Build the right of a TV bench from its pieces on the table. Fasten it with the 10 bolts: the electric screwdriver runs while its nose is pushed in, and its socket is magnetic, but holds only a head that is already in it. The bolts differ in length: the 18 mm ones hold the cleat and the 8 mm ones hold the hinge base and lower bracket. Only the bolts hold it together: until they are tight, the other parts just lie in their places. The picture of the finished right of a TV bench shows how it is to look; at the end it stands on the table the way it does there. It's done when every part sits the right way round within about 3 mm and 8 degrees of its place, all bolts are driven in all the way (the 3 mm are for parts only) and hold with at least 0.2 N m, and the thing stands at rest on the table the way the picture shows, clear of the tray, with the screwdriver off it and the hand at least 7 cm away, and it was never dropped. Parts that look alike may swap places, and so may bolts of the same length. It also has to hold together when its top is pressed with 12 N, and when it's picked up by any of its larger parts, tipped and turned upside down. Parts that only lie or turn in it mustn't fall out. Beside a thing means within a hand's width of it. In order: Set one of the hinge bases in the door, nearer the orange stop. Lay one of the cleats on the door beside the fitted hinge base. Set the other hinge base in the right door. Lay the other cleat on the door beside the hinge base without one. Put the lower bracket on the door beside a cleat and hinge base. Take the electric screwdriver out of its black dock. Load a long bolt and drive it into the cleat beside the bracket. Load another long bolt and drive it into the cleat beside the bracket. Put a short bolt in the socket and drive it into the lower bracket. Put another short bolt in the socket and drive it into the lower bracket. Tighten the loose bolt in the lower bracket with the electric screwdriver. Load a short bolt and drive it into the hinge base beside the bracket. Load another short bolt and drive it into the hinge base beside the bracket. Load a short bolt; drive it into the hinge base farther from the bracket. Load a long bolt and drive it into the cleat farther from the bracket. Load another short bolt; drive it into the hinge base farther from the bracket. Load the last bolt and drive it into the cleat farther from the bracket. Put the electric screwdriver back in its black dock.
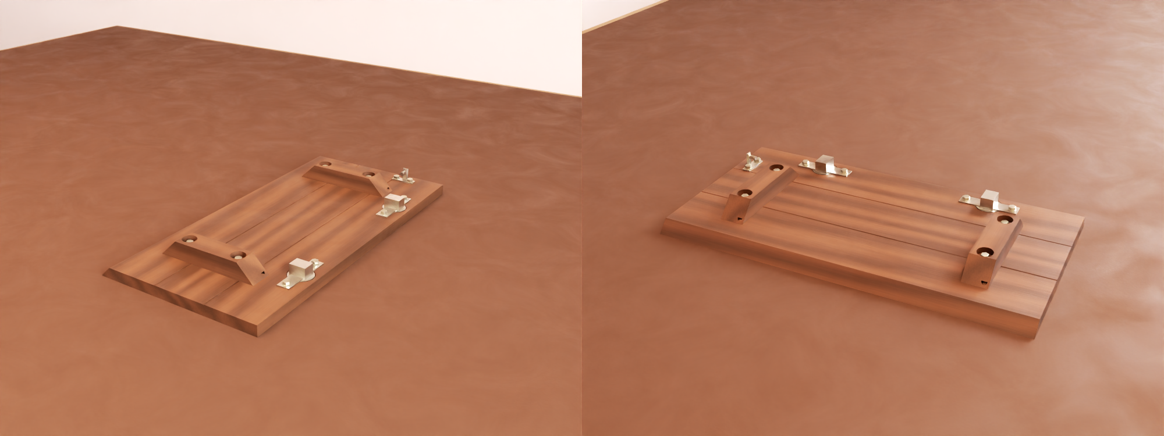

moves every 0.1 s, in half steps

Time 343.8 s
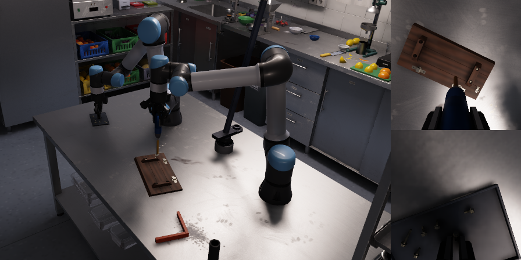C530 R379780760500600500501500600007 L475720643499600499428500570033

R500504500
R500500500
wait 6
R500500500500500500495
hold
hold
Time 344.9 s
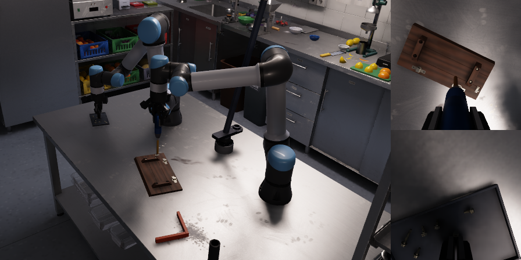C530 R379780760500600500501500600002 L475720643499600499428500570033

hold
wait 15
R500494500 L500498500500494500500
R500480500 L501498498500484500500
R508470488501490496500 L501498498500476500500
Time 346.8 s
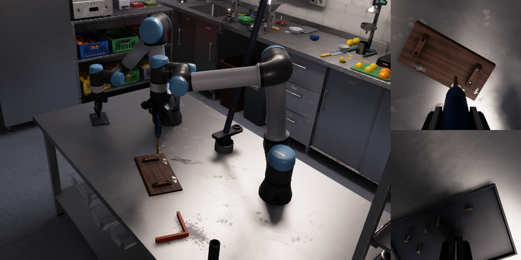C530 R379779760500600500501500600002 L475720643499600499424500565033

R524472463502470489500 L501498498500472500500
R542480439503452481500 L500498500500476500500
R554490425501438477500
R562496416498430472500 L500498500
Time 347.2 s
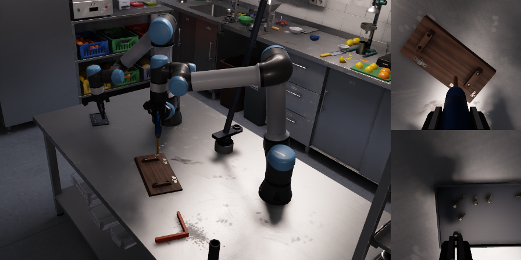C530 R389774746514599505461501592002 L475719643499600499415500553033

R564498413495430469500
R564498410492430467500
R564496410486430464500
R564496410483430464500
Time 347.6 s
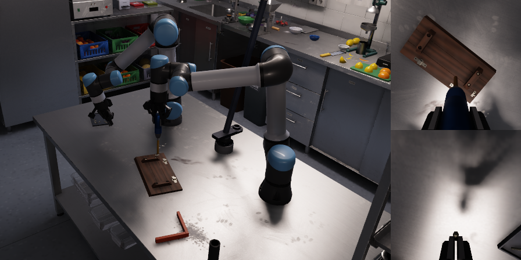C530 R403773727533594511423520560002 L475719642499600499415500553033

R565496411479432463500
R564496413477436462500
R564496413473438461500
R564496410469438460500
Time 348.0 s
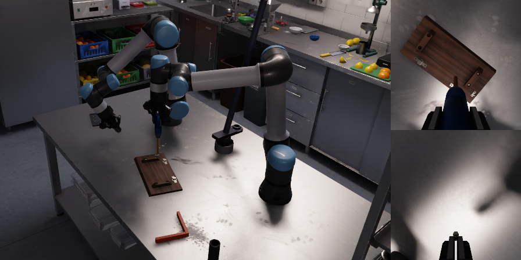C530 R418772708551585517414549511002 L475719642499600499415500553033

R563496411467442459500
R563498411465444457500
R563498411463446458500
R561496413460450458500
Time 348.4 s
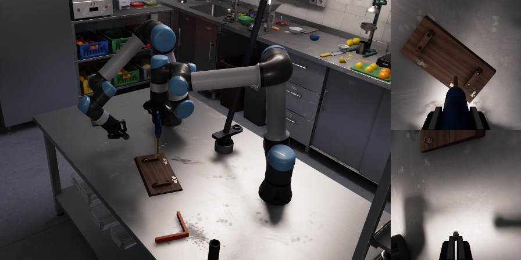C530 R431771689566572522438569463002 L475719643499600499415500553033

R563496414455452457500
R564496413454454455500
R564496410452456454500
R564498410451460453500
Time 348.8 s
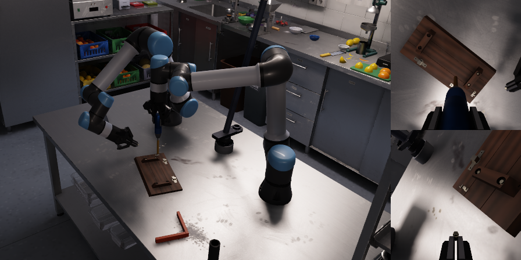C530 R444770673577558526475565429002 L475719642499600499415500553033

R562498409449464451500
R562498409447468452500
R561498410444470452500
R563498414444474452500
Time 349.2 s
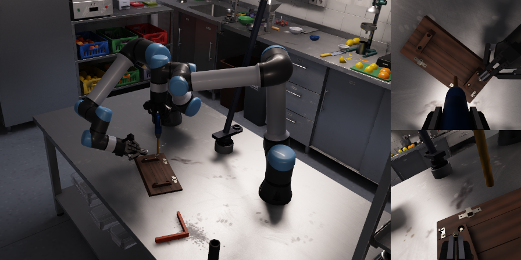C530 R459769651588538530520528406002 L475719642499600499415500553033

R563496420448478453500
R556496440460486463500
R549498473479494479500
R534498497491500492500
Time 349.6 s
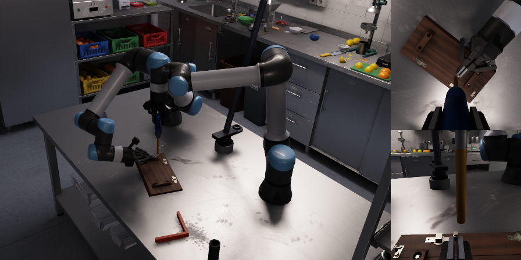C530 R471768642592526531532500405002 L475719643499600499415500553033

hold
R503500500
hold
hold
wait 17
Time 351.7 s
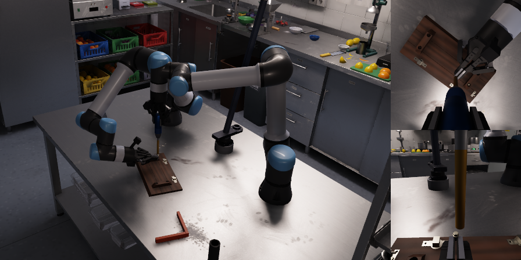C530 R472768642592526530532499405002 L475719642499600499415500553033

R500500500499500504500
R500500500497500510500
R500498500497500510500
R498498499499500507500
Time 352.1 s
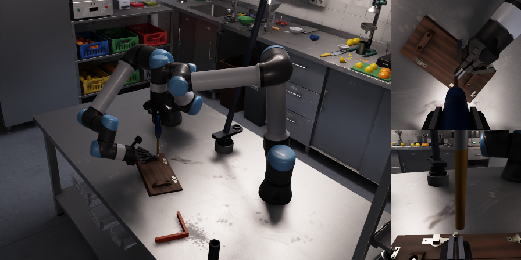C530 R472768642590531530532499405002 L475719642499600499415500553033

hold
hold
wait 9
L499498502503500500500
L499498502504500498500
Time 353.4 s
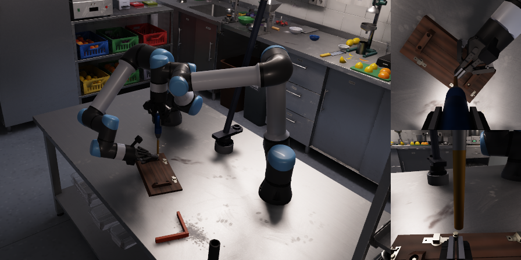C530 R472768642590532530532500405002 L475719643499600499415500553033

hold
hold
L502500501
L502504501
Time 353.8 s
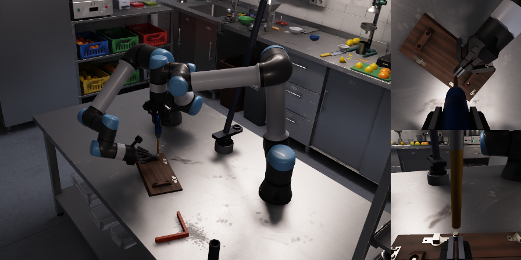C530 R472768642590532530532500405002 L475720643500600501415500553033

L500504500
L498504499
L500504500
L500504500
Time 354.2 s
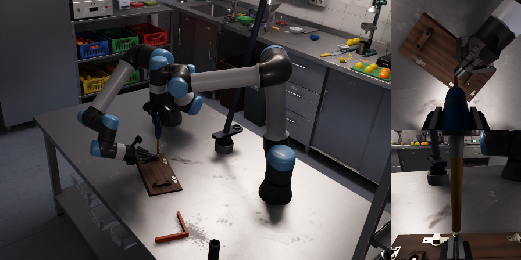C530 R472768642590532530532500405002 L475721643500600501415500553033

L500504500
L500504500
L500504500
L500504500
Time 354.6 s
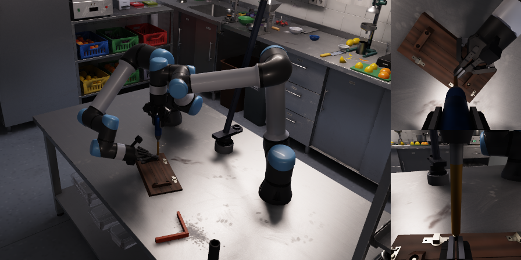C530 R472768642590532530532500405002 L475722643500600501415500553033

hold
L500500500500498500500
L500500500500488500500
L500500500500480500500
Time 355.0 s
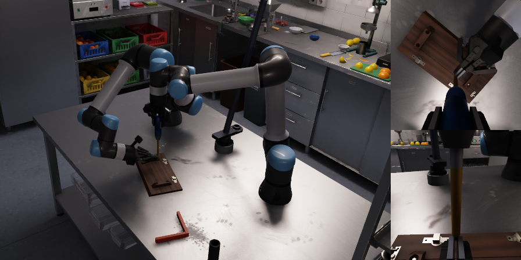C530 R472768642590532530532500405002 L475723643500600501413500550033

L500498500500478500500
L500498500500482500500
L500498500500490500500
hold
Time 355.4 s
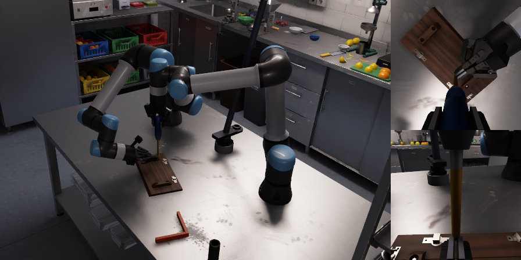C530 R472768642590532530532500405002 L475723643500600501408500538033

hold
hold
L500500500
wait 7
R500500500500500500514
R500500500500500500504
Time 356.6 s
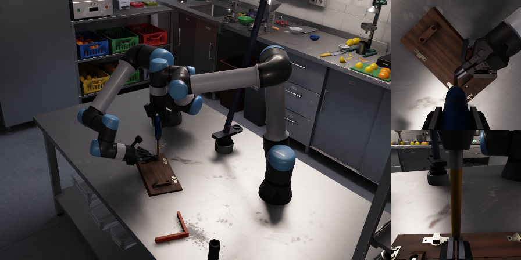C530 R472768642590532530532500405003 L475723643500600501408500538033

hold
hold
hold
hold
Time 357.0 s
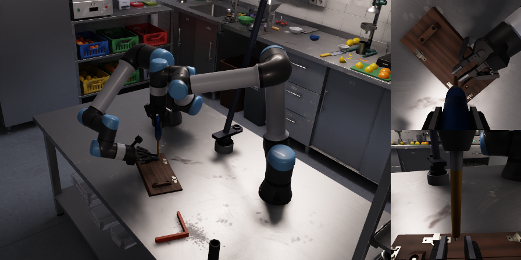C530 R472768642590532530532500405017 L475723643500600501408500538033

hold
hold
hold
hold
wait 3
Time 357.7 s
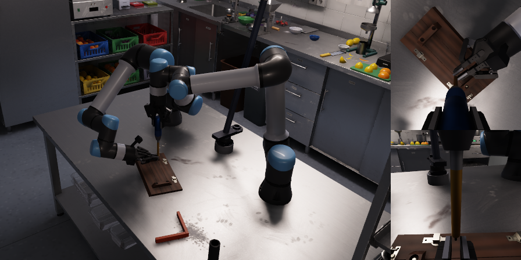C530 R472768642590532530532500405010 L475723643500600501408500538033

hold
hold
hold
hold
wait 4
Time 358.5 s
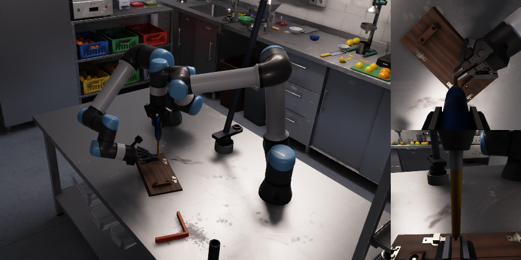C530 R472768642590532530532500405010 L475723643500600501408500538033

R497498500 L500498503
R484494497499500502500 L499500510
R477494493498500506500 L500504521
R487504494496500517500 L500510534
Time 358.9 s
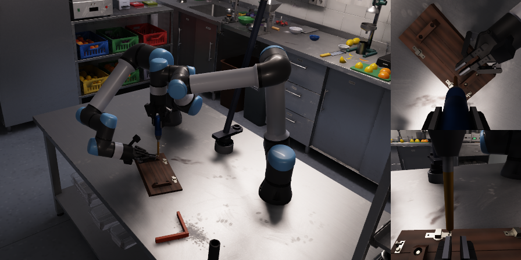C530 R469767641589536529531499405010 L475724646500600500408500538033

R498516499491500529500 L498514546
R507520504489500535500 L498516551
R510522503489500535500 L499516554
R511522502490500536500 L499516557
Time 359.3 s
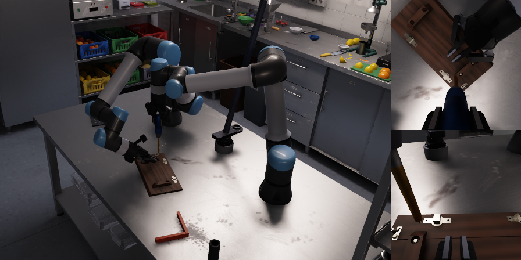C530 R470772641577558526532500405010 L474728657500600500408500538033

R510522503490500533500 L497518556
R509522502492502522500 L497526553
R504520501495502512500 L499532544
R502512501 L500528524
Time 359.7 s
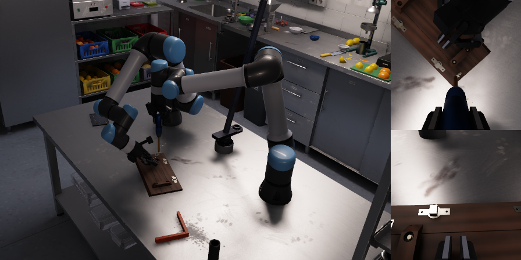C530 R472776642569569523531500405010 L474734668500600500408500538033

L500518506
R500500500 L500508500
L500502500
hold
L500498500
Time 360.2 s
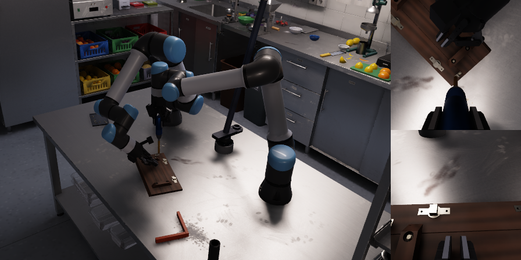C530 R472777642569569522531500405010 L474736668500600500408500538033

hold
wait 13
L503498500500500503500
hold
hold
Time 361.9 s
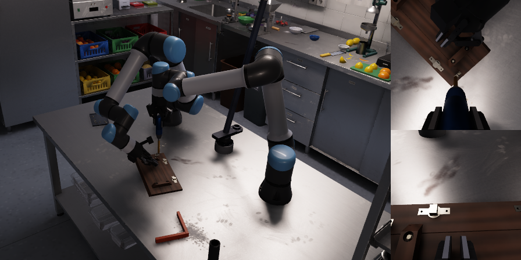C530 R472777642569569522531500405010 L474736668499600501408499538033

hold
L500500500
L500502500
L500502500
hold
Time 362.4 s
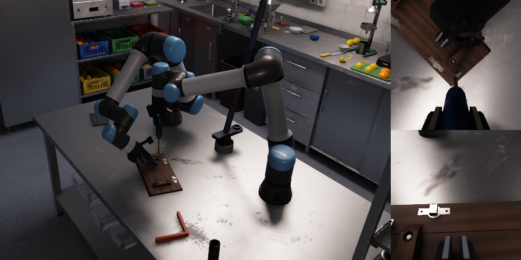C530 R472777642569569522531500405010 L474736668499600501408499538033

L500500500
L500502500
L500502500
L500502500
hold
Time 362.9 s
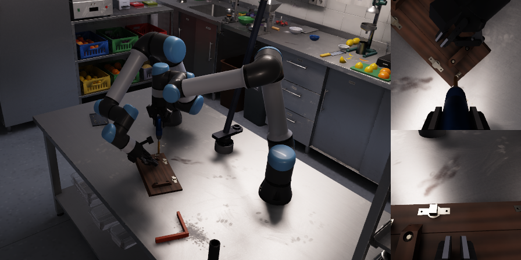C530 R472777642569569522531500405010 L474737668499600501408499538033

L500502500
hold
L500502500
hold
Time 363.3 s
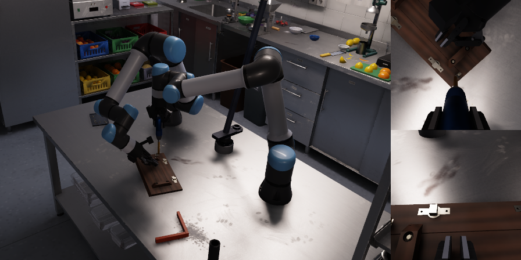C530 R472777642569569522531500405010 L474738668499600501408499538033

L500502500
hold
L500498500
hold
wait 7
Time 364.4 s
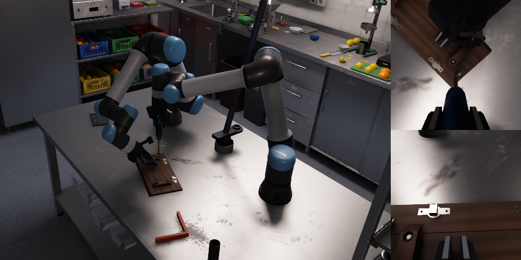C530 R472777642569569522531500405010 L474738668499600500408499538033

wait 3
R500504500 L500504500
R500506500 L500508500
R500508500 L500512500
R500508500
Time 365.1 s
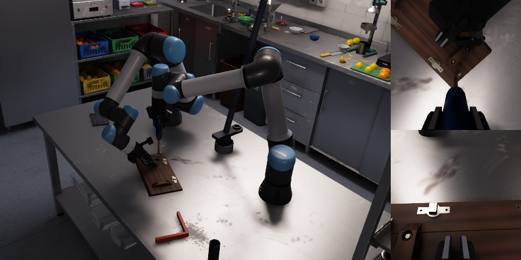C530 R472777642569569522531500405010 L474738668499600500408499538033

R500508500
hold
L500510500
hold
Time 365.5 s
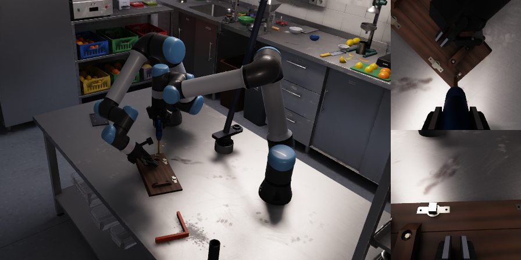C530 R472778642569569522531500405010 L474739668499600500408499538033

hold
R500506500
L500510500
hold
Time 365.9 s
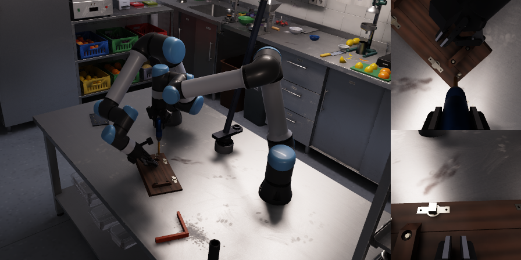C530 R472778642569569522531500405010 L474739668499600500408499538033

hold
hold
hold
R500508500
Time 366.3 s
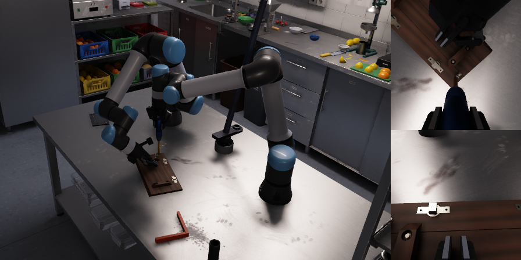C530 R472778642569569522531500405010 L474739668499600500408499538033

L500510500
R500506500
hold
hold
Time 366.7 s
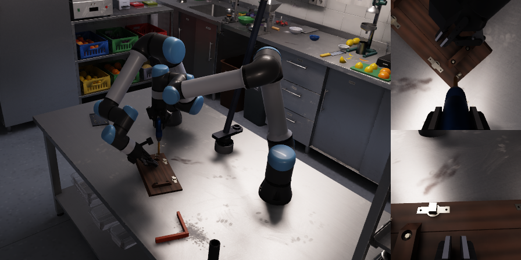C530 R472778642569569522531500405010 L474739668499600500408499538033

hold
hold
L500510500
R500508500
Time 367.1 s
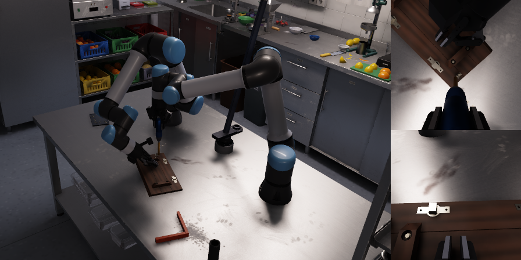C530 R472778642569569522531500405010 L474739668499600500408499538033

hold
R500506500
hold
L500510500
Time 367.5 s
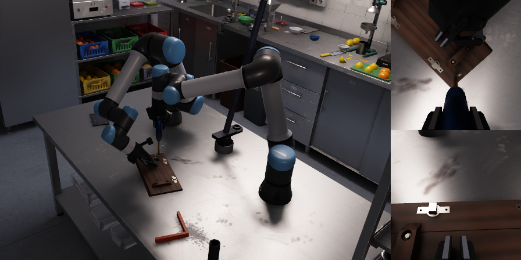C530 R472778642569569522531500405010 L474740668499600500408499538033

hold
hold
hold
R500508500
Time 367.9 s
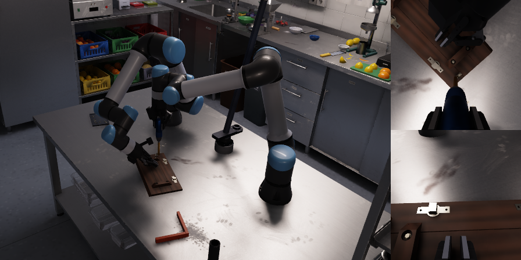C530 R472778642569569522531500405010 L474740668499600500408499538033

hold
R500506500 L500510500
hold
hold
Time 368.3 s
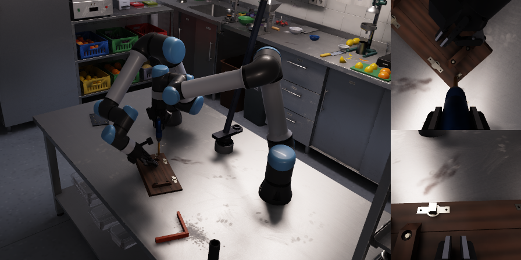C530 R472778642569569522531500405010 L474740668499600500407499538033

hold
hold
hold
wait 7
L500506500
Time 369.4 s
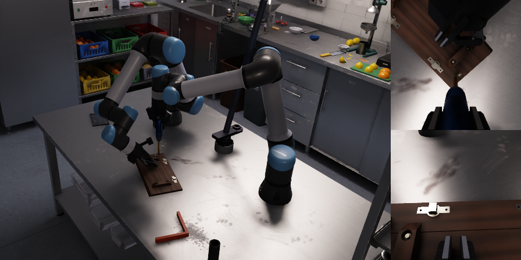C530 R472778642569569522531500405010 L474740668499600500408499538033

L500498500500500500500
L500492500
L500490500
L500484500
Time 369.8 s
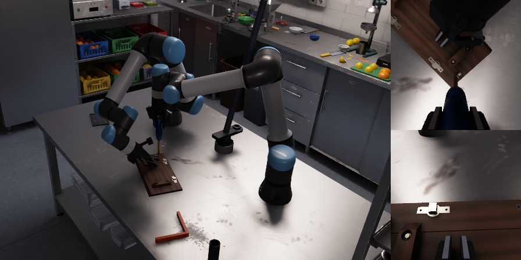C530 R472778642569569522531500405010 L474738668499600500408499538033

L500478500
L498482499
L496486499
L491490498
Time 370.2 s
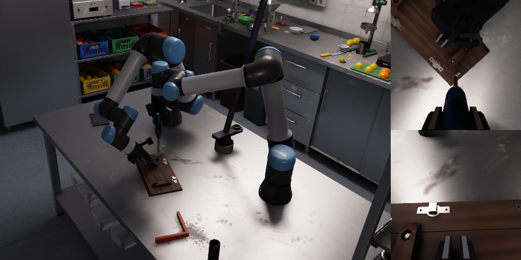C530 R472778642569569522531500405010 L474735668499600500408499538033

L487492497
L485498495
L487502494
L490504497
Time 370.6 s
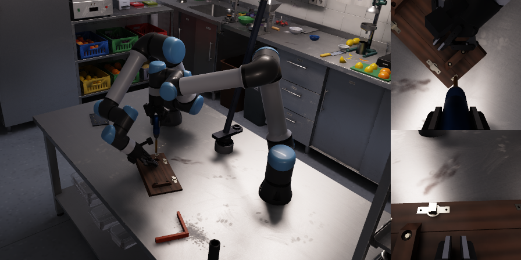C530 R472778642569569522531500405010 L471735667499600500408499538033

L496506499
L498506499
hold
L500500500
hold
